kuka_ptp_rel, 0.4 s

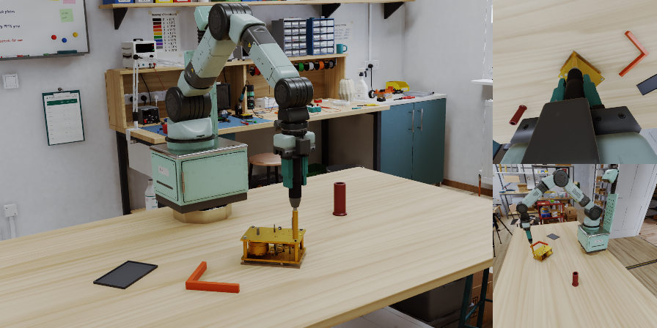R joints -1 42 -1 87 1 52 0, 547 -22 231, -1 0 -100, 0 -100 0, 33. Camera 1736 -913 624, -82 52 -23, 54 84 -4

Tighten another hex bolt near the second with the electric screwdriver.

PTP_REL {A1 0.00, A2 0.17, A3 0.00, A4 0.02, A5 0.00, A6 -0.18, A7 0.01}
GRIP(0.0)
